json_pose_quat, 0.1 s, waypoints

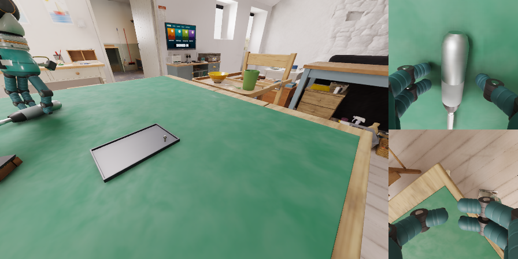R 403 -405 162, 0 0 -100, -99 -11 0, 10, tips 0 -14 130, 12 13 131, -12 13 131. L 546 457 23, -17 4 -98, -25 -97 0, 56, tips 0 37 145, 12 -36 146, -12 -36 147. Base. Camera 186 -1 176, 84 -1 -54, -1 -100 0
{"right": {"position": [0.403, -0.405, 0.162], "rotation": [0.001, -0.745, 0.667, -0.002], "gripper": 0.010, "thumb": [0.000, -0.014, 0.130], "index": [0.012, 0.013, 0.131], "middle": [-0.012, 0.013, 0.131]}, "left": {"position": [0.546, 0.457, 0.023], "rotation": [0.011, -0.988, 0.123, 0.088], "gripper": 0.056, "thumb": [0.000, 0.037, 0.145], "index": [0.012, -0.036, 0.146], "middle": [-0.012, -0.036, 0.147]}, "base": [0.000, 0.000, 0.000]}

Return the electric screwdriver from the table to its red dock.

{"right": {"rotation": [-0.003, -0.744, 0.668, 0.001], "gripper": 0.011, "thumb": [0.000, -0.016, 0.130], "index": [0.012, 0.012, 0.131]}, "left": {"position": [0.546, 0.457, 0.021], "rotation": [0.012, -0.988, 0.123, 0.087], "gripper": 0.055}}
